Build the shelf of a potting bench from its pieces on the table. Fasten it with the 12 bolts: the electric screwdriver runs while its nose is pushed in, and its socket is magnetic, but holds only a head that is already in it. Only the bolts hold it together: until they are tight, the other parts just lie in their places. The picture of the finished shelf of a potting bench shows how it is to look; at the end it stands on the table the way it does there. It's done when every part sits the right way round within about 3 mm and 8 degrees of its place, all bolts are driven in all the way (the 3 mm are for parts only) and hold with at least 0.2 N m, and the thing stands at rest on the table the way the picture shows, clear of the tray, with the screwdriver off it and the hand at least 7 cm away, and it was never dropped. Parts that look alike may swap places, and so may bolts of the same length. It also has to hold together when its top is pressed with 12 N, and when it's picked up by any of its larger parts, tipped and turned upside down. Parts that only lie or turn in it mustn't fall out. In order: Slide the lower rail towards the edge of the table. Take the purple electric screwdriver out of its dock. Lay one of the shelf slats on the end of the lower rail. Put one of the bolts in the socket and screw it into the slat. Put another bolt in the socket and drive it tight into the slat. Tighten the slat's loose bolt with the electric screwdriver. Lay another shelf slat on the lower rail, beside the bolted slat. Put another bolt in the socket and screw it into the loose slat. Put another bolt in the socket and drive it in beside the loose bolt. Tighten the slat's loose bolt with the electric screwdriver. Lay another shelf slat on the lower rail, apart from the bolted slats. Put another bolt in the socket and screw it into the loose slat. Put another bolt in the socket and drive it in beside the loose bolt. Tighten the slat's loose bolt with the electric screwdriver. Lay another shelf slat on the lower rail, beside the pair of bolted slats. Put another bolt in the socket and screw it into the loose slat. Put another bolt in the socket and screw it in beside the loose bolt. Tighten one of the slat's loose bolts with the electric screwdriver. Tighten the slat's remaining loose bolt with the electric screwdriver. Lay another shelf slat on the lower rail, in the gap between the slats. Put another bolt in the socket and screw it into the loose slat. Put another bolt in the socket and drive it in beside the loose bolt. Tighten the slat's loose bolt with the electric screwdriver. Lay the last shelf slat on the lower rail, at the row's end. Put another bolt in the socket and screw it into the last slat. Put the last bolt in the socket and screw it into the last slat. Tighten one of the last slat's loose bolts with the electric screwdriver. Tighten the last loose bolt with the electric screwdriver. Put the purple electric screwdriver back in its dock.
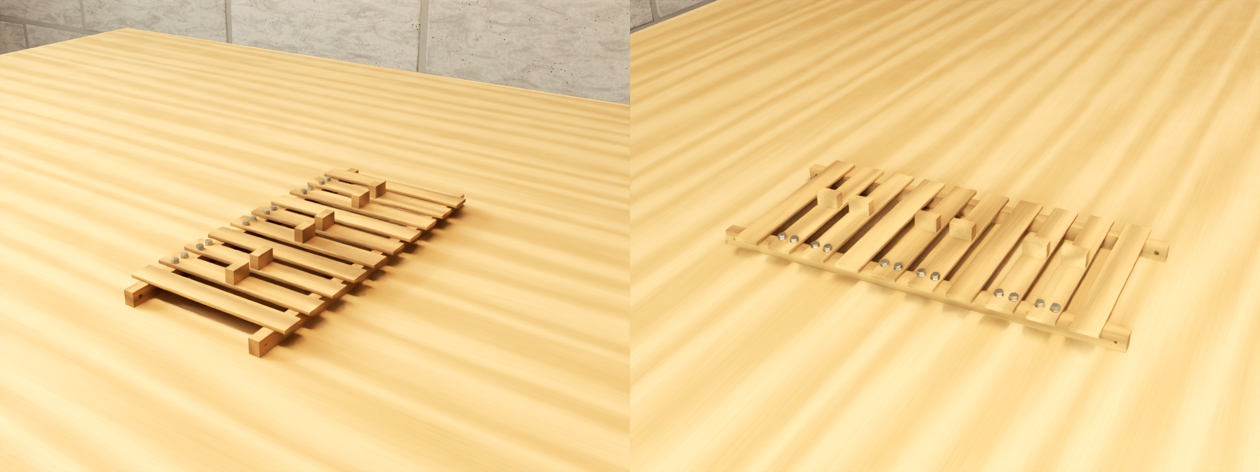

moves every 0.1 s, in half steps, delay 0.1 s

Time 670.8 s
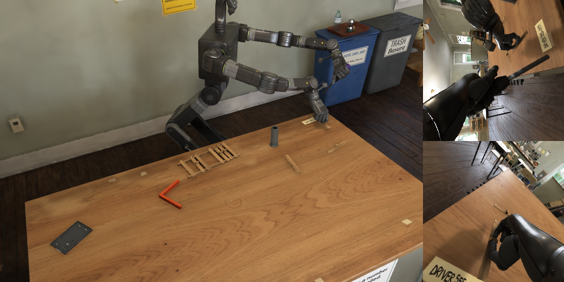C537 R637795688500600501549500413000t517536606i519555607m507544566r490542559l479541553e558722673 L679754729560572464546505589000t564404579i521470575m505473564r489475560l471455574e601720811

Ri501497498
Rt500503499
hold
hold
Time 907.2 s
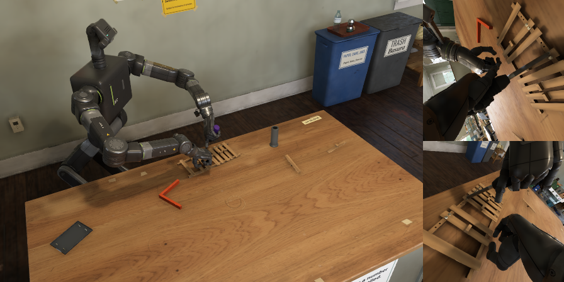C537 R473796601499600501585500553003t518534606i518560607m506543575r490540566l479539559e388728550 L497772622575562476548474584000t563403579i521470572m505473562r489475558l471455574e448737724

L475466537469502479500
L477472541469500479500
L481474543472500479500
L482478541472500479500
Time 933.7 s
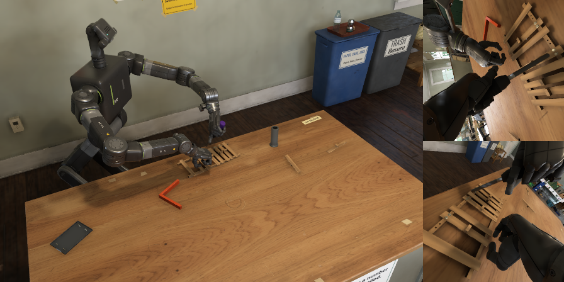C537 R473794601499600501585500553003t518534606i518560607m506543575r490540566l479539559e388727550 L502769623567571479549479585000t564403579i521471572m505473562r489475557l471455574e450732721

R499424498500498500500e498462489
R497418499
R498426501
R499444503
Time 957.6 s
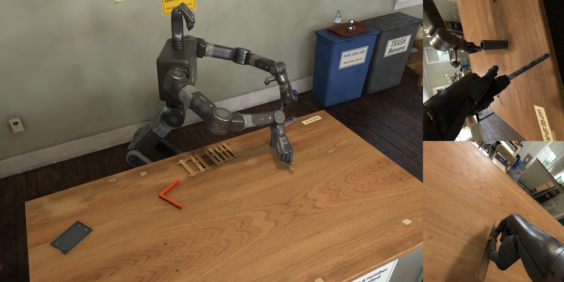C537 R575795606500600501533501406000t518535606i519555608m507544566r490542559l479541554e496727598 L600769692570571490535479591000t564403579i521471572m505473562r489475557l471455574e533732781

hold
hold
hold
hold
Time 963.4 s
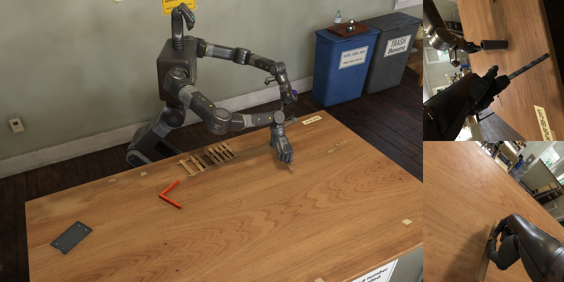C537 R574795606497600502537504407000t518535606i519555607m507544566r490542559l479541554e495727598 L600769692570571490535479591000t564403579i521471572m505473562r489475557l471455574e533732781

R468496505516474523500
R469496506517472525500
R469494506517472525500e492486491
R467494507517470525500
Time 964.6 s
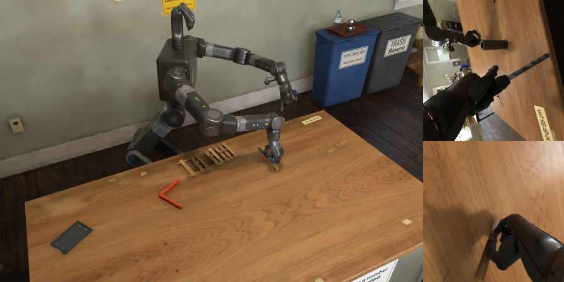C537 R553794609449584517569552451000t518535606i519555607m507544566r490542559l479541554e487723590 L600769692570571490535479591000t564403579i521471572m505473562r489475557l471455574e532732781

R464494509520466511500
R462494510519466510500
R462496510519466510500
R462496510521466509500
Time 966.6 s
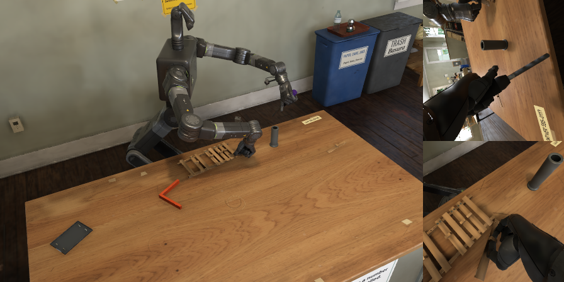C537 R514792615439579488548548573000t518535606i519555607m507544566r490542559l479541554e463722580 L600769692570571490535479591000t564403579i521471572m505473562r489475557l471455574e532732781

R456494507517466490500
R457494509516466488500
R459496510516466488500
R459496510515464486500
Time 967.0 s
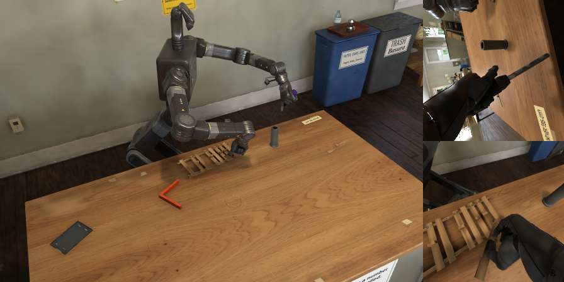C537 R507792616449585484532536588000t518535606i519555607m507544566r490542559l479541554e457720578 L600769692570571490535479591000t564403579i521471572m505473562r489475557l471455574e532732781

R458496508515464486500
R458496508515466486500
R456494505515466486500
R458492504517466485500
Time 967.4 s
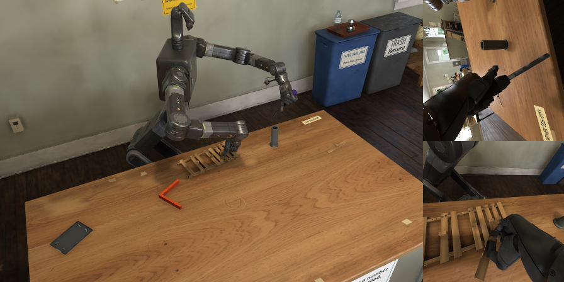C537 R499792617461591482512524596000t518535606i519555607m507544566r490542559l479541554e450717577 L600769692570571490535479591000t564403579i521471572m505473562r489475557l471455574e532732780

R459492505517464485500
R462494506515464486500
R460496507515466486500
R462496506515466486500
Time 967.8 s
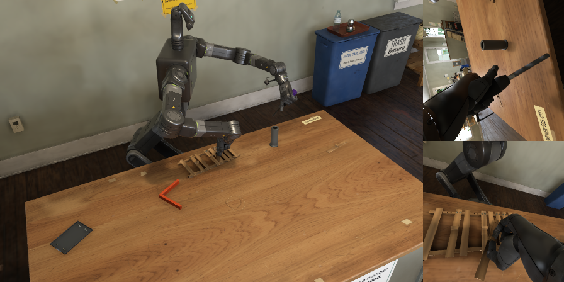C537 R492791618475596485490513599000t518535606i519555607m507544566r490542559l479541554e444713576 L600769692570571490535479591000t564403579i521471572m505473562r489475557l471455574e532732780

R462496506516466484500
R460496507516466484500
R460496507514466485500
R462498506515466486500
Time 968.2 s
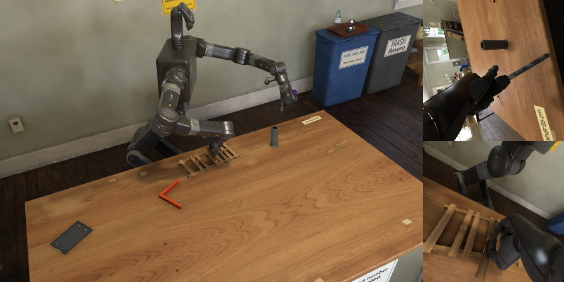C537 R485791619488599491468504595000t519535606i519555607m507544566r490542559l479541554e438709576 L600769692570571490535479591000t564403579i521471572m505473562r489475557l471455574e532732780

R465502507514468488500
R471510505512474489500
R481524504
R490530503502494499500
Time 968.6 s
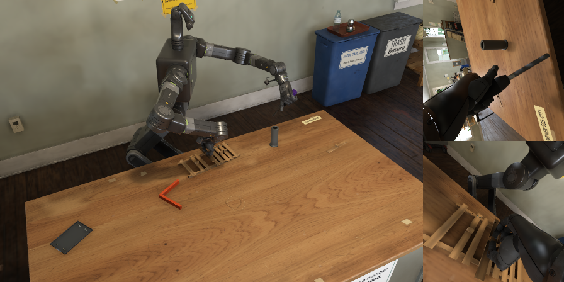C537 R479792620499600499449500586000t519535606i519555607m507544566r490542559l479541554e434706576 L600769692570571490535479591000t564403579i521471572m505473562r489475557l471455574e532732780

R497520502
R499506503500500500500
hold
hold
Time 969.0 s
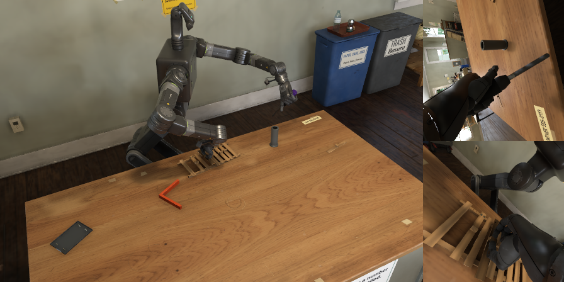C537 R478796620499600500446499584000t519535606i519555607m507544566r490542559l479541554e436707576 L600769692570571490535479591000t564403579i521471572m505473562r489475557l471455574e532732780

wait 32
R500498507
R502502515500502500500
R505510520500504500500
R504522519
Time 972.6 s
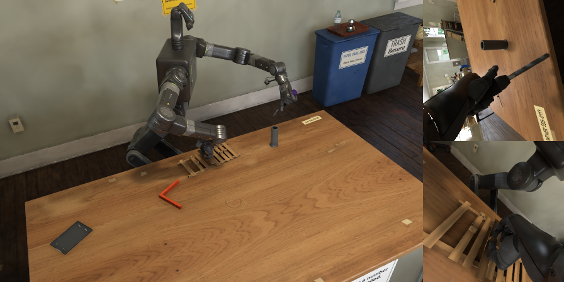C537 R478796622499600500447499585000t519535606i519555607m507544566r490542559l479541554e436708576 L600769692570571490534479591000t564403579i521471572m505473562r489475557l471455574e532732780

R501526513500502500500
R500522507499502498500
R499514503
R498512501
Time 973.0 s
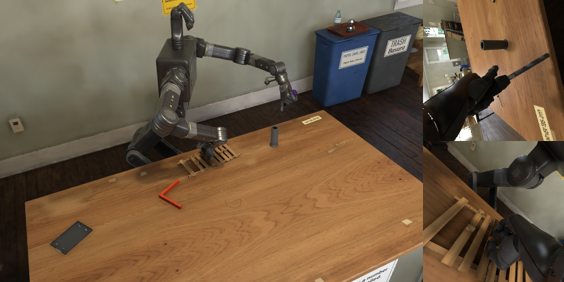C537 R479801624499600500449499586000t519535606i519555607m507544566r490542559l479541554e439710576 L600769692570571490534479591000t564403579i521471572m505473562r489475557l471455574e532732780

R498510501
hold
Rt500503499
hold
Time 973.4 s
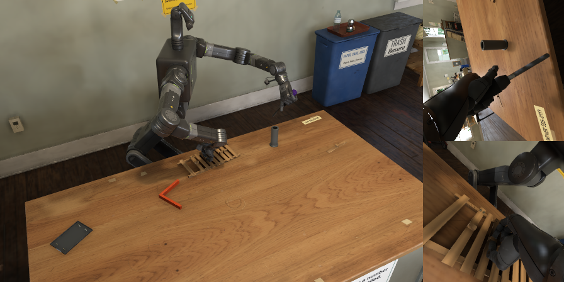C537 R479803624499600500449500586000t519535606i519555607m507544566r490542559l479541554e439711576 L600769692570571490535479591000t564403579i521471572m505473562r489475557l471455574e532732780

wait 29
Ri500497499
hold
hold
hold
hold
hold
hold
Rt500501500i500499500
Rt500499500i500501500
hold
Rt500498500i500502500
Rt500497501i500503500
Rt500495500i499506500
Rt500495500i499508500m500499504r500499503l500499502
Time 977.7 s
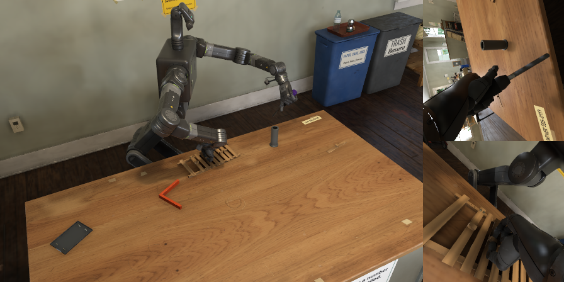C537 R479803624500600500449500586003t518533607i519557608m507544566r490542559l479541554e439711576 L600769692570571490535479591000t564403579i521471572m505473562r489475557l471455574e532732780

Rt499496500m500499505r500499505l500499504
Rt499499500m500500506l500499504
Rm500500504r500500504l501499503
Rt500501500l501499502
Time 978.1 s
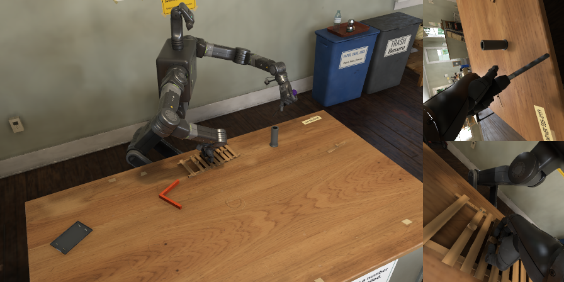C537 R479803624500600500449500586011t518528607i518564608m507543571r490541563l478540557e439711576 L600769692570571490535479591000t564403579i521471572m505473562r489475557l471455574e532732780

Rm500500502l500500501
R498490501r500500501l500500501
R498482501
R498470501
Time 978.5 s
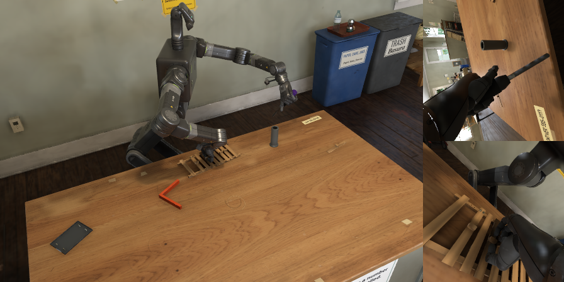C537 R479802624500600500449500586010t518529607i518565608m507544574r490541566l479539559e439711576 L600769692570571490535479591000t564403579i521471572m505473562r489475557l471455574e532732780

R499464503
R499462503
R499468503
R498478501
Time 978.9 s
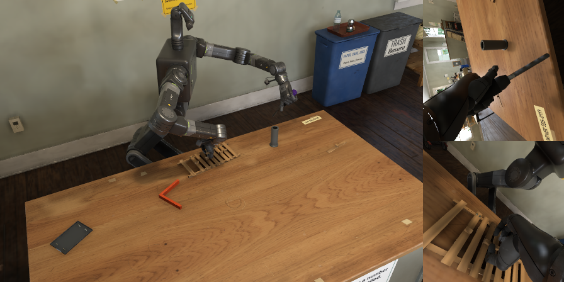C537 R479796624500600500449500586010t518529607i518565608m507544574r490540566l479539559e437708576 L600769692570571490535479591000t564403579i521471572m505473562r489475557l471455574e532732780

hold
hold
hold
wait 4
B495498498
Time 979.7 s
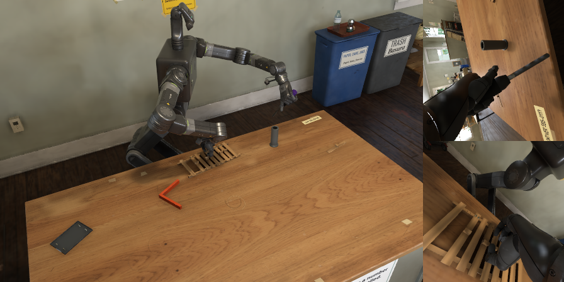C537 R479794624500600500449500586010t518529607i518565608m507544574r490540566l479539559e436707576 L600769692570571490535479591000t564403579i521471572m505473562r489475557l471455574e532732780

B485496493
B473493488
B463490483
B453487479
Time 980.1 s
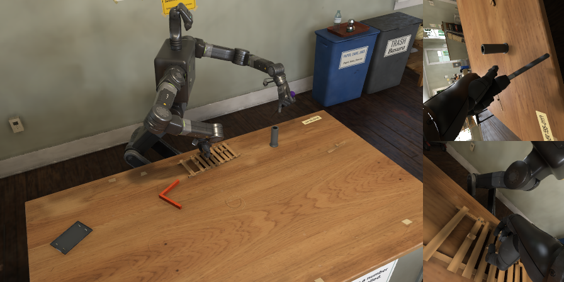C537 R473795622499600500451500587010t518529607i518565608m507544574r490540566l479539559e427707576 L595770688569571489536479591000t564403579i521471572m505473562r489475557l471455574e528732778

B446485475
B440484472
B436483471
B433482470
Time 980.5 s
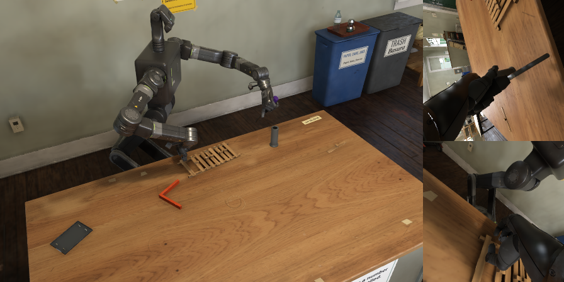C537 R443794617500600500457500590010t518529607i518565608m507544574r490540566l479539559e395707574 L570769674569571484542479588000t564403579i521471572m505473562r489475557l471455574e510731769

B433482469
B435483469
B437484471
B443485474
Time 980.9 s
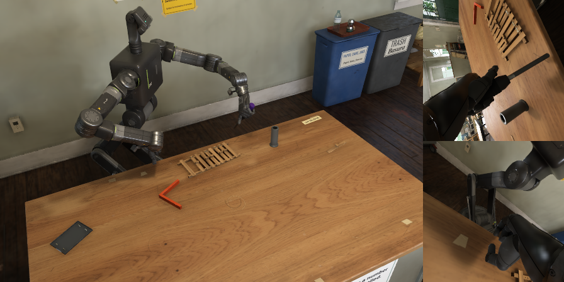C537 R406794614500600500465500594010t518529607i518565608m507544574r490540566l479539559e355707574 L537769659567571478550479584000t564403579i521471572m505473562r489475557l471455574e486732759

B451487478
B460489482
B469491486
B480494490
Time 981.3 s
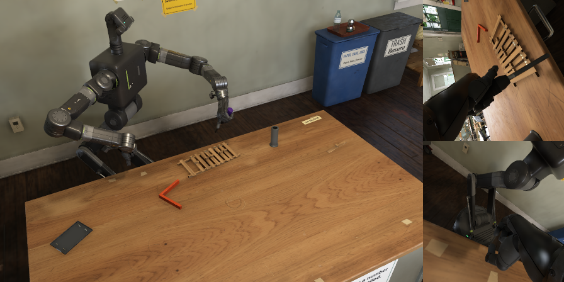C537 R377794614500600500471500596010t518529607i518565608m507544574r490540566l479539559e324707578 L511768651566570473555479581000t564403579i521471572m505473562r489475557l471455574e467732753

B491497495
B497495497
B497488495
B494478490
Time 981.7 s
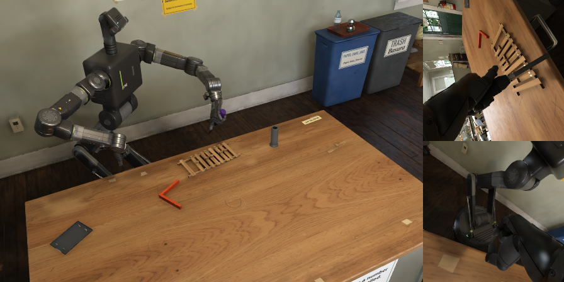C537 R370794613500600500473500596010t518529607i518565608m507544574r490540566l479539559e316707578 L504769648565571472557479579000t564403579i521471572m505473562r489475557l471455574e462732750

B490468484
R491500496 B487459480
B484453477
B482447474
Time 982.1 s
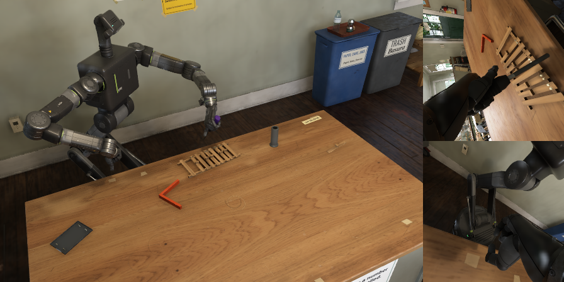C537 R358794603499600500477500597010t518529607i518565608m507544574r490540566l479539559e302707570 L494769632564571469560479577000t564403579i521471572m505473562r489475557l471455574e456732736

B481443472
B481440470
B480439469
B480440470
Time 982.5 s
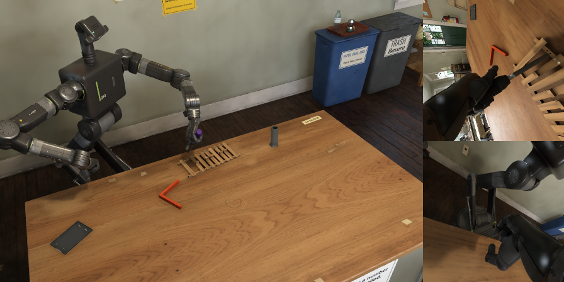C537 R334794584499600500485500599010t518529607i518565608m507544574r490540566l479539559e275707556 L472769602561571464566479572000t564403579i521471572m505473562r489475557l471455574e442732709

B481442471
B482446473
B484452476
B487459480
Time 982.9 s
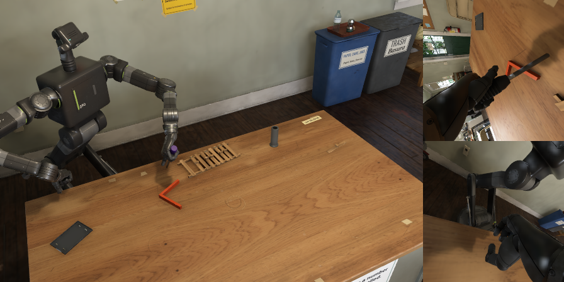C537 R306794567500600500494500600010t518529607i518565608m507544574r490540566l479539559e246707545 L445769573558571459572479566000t564403579i521471572m505473562r489475557l471455574e425732683

B490467484
B493477489
B496487493
hold
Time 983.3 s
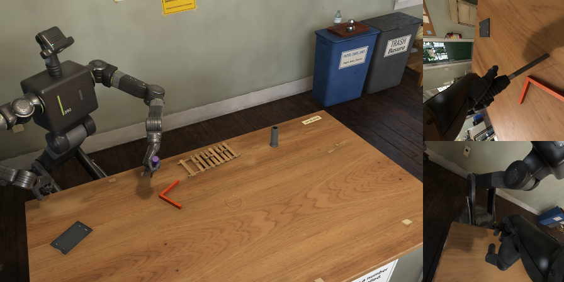C537 R290794558500600500498500600010t518529607i518565608m507544574r490540566l479539559e229707539 L429769557556571457575479562000t564403579i521471572m505473562r489475557l471455574e414732668

hold
hold
hold
hold
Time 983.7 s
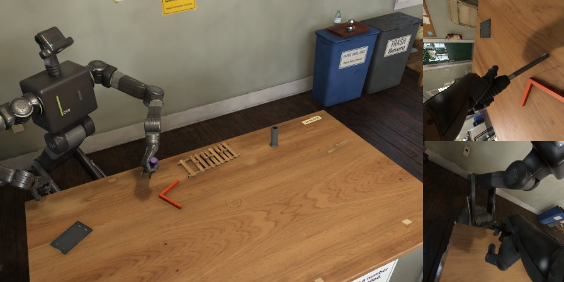C537 R289794558500600500499500600010t518529607i518565608m507544574r490540566l479539559e227707538 L428769557555571456576479562000t564403579i521471572m505473562r489475557l471455574e413732667

hold
hold
hold
hold
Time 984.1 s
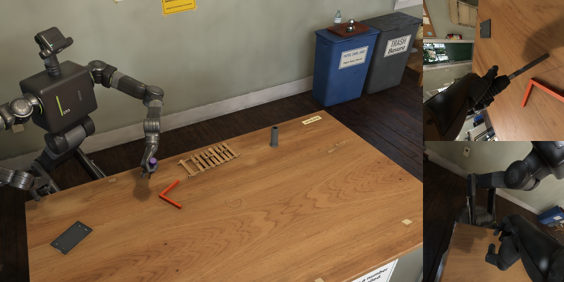C537 R288794558500600500499500600010t518529607i518565608m507544574r490540566l479539559e227707538 L427769556556571456576479562000t564403579i521471572m505473562r489475557l471455574e413732667

hold
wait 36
Rt500501500i500499500
R506494494499504498500t500502499 L494490501497500502500
R517488481498510497500t500503499i500497499m500500497r500500497l500500498 L487480498492500507500
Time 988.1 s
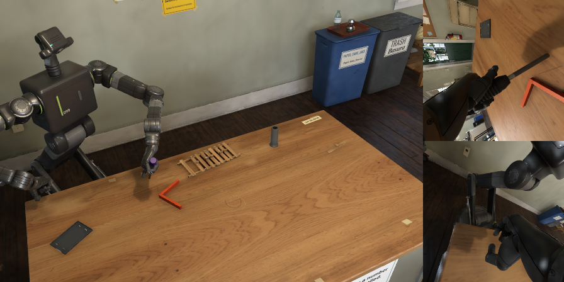C537 R289794558500600500499500600010t518529607i518565608m507544574r490540566l479539559e227707538 L428769556555571456576479562000t564403579i521471572m505473562r489475557l471455574e413732667

R531480459495522496500t500503499 L474466492485502511500
R545474439494530494500m500500497r500500497l501500497 L460452484479502515500
R556468426493538492500i500499500m500500497r500500497l501501498 L450442478473502518500
R560468421492540491500t500501500i500499500m500500497l501501498 L446436476471502522500
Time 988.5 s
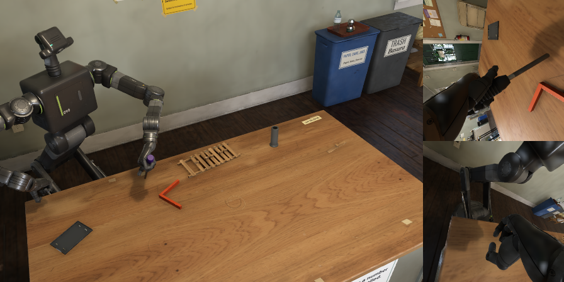C537 R294791550502600498511502599006t518532606i518562607m507544571r490540563l479539557e227707538 L423764554551570450577489563000t564403579i521471572m505473562r489475557l471455574e413733668

R561472423492540491500t500501500i500498500m500500497r500501497l500500498 L444436479469504523500
R563478422492540491500t500502500m500500497l500500498 L443436482468504521500
R563484422492540491500i500498500r500501498l500501498 L445438485468502521500
R562490420492540491500t500502500l500501499 L450440485470502520500
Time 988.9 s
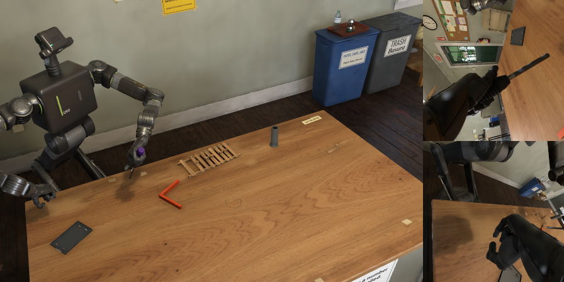C537 R306786534506600492538505592003t518534606i518560607m507544568r490541560l479540555e230709537 L412751548540564435578513561000t564403579i521471572m505473562r489475557l471455574e412736669

R561494418491540489500i500499500 L457450486475502517500
R559500419491540489500t500499501i500501501m499500506r500500504l500499504 L468464489484502512500
R558504420491540492500 L481478495491502508500
R559510422491540492500m500500506r500500504
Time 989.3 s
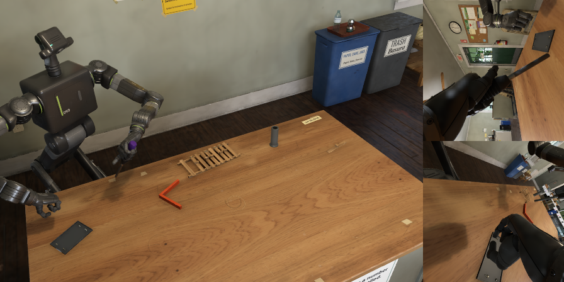C537 R319785517510598486562505578001t518535606i518559607m507544568r490541560l478541554e235713534 L403742544533556424576531557000t564403579i521471572m505473562r489475557l471455574e410740668

R560518424491540492500r500500502l500500502
R560522424491540489500m500500502r500500502e542524485
R559530422491540489500l500500501
R559536419490540490500r500499501
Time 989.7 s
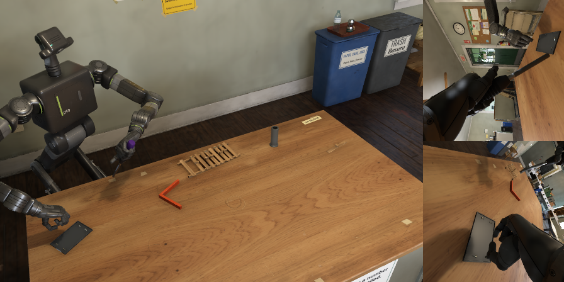C537 R330789501510597478581505558003t518534607i518560608m506543573r490541564l478540558e243719531 L402741544532555423576534555000t564403579i521471572m505473562r489475557l471455574e410741668

R557544423491540492500r500499501l501499501
R556542428491538492500
R546536443493532492500 L499496503
R536528458494522494500
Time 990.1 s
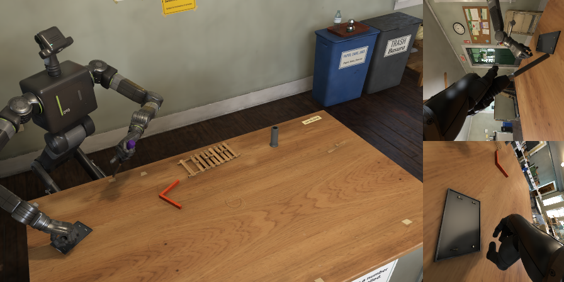C537 R342797485509595471594502534003t518534607i518560608m506543574r490540565l479539559e254726528 L402741544532555423576534555000t564403579i521471572m505473562r489475557l471455574e410741668

R519516477496512498500
R507506492
R500500500497502499500
hold
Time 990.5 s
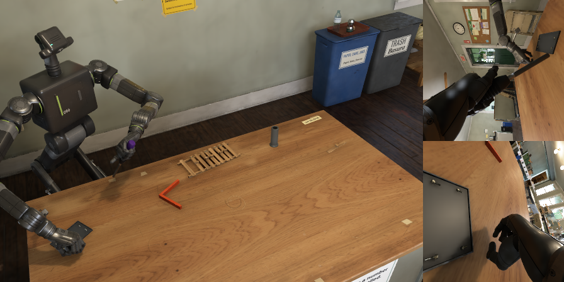C537 R347801479508594468597500524003t518534607i518560608m506543574r490540566l479539559e260729528 L402741544532555423576534555000t564403579i521471572m505473562r489475557l471455574e410741668

hold
hold
hold
hold
hold
hold
hold
R499496503
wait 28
R499492503
R499480503500498500500
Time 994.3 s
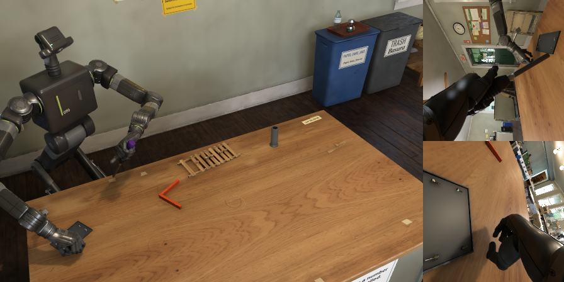C537 R347801479508594467597500524003t518534607i518560608m506543574r490540566l479539559e260729528 L402741544532555423576534555000t564403579i521471572m505473562r489475557l471455574e410741668

R501466506501492502500
R503462517502480503500
R503462529503470505500e506486494
R502468531504464507500
